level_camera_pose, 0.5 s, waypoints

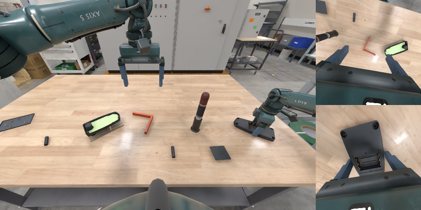R 525 490 411, 0 100 0, -55 0 -84, 93. L -50 193 364, 0 100 0, -100 0 0, 110. Base. Head 0 39. Camera 1269, 0 63 78, 100 0 0
R631622353500600500445500416093 L487548341500600500400500500110 B500500500 E500500

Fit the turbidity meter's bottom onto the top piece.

R631621353500600500446500416070
